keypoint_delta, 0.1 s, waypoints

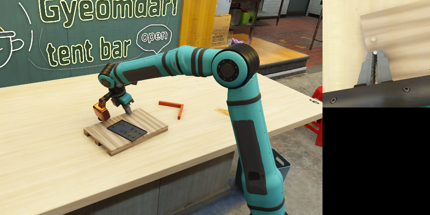R -109 681 1220, 31 90 31, 69 1 -72, 6. Base. Camera 725, 3 47 88, 100 -7 0

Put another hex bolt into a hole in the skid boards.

R500500500504501496496501504 B500499500
